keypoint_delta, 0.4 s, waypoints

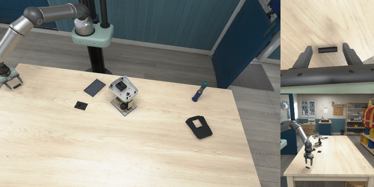R -803 980 702, 0 100 1, -63 0 -77, 68. Base. Camera 1788, 8 82 57, 100 -9 0

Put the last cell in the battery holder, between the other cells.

R530520477430482557430482557
